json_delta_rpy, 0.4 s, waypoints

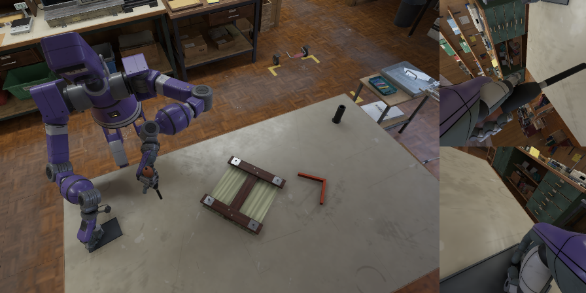R 580 -215 1, 7 6 -100, 68 -74 1, 1, tips 17 36 106, 18 59 108, 7 44 74, -10 40 66. L 634 130 314, 87 36 -33, -35 93 8, 0, tips 65 -96 79, 21 -30 71, 5 -25 64, -11 -25 57. Base. Camera 1136 202 1119, -58 19 -79, 37 93 -5

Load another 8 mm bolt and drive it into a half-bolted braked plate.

{"right": {"position": {"x": 0.1, "y": 0.0, "z": -1.9}, "thumb": {"thumb_x": 0.0, "thumb_y": 0.1, "thumb_z": 0.0}, "index": {"index_x": 0.1, "index_y": -0.8, "index_z": -0.6}, "middle": {"middle_x": 0.0, "middle_y": 0.1, "middle_z": 0.2}, "ring": {"ring_x": 0.0, "ring_y": 0.1, "ring_z": -0.1}}, "left": {"position": {"x": -0.3, "y": -0.1, "z": 0.5}, "rotation": {"roll": -0.1, "pitch": 0.2, "yaw": 0.0}, "thumb": {"thumb_x": -0.6, "thumb_y": -0.6, "thumb_z": 0.8}, "index": {"index_x": 0.0, "index_y": 0.0, "index_z": -2.4}, "middle": {"middle_x": 0.3, "middle_y": -3.4, "middle_z": -3.2}, "ring": {"ring_x": -0.4, "ring_y": -2.3, "ring_z": -3.4}}, "base": {"forward": -0.1, "left": 0.1, "turn_left": 0.0}}
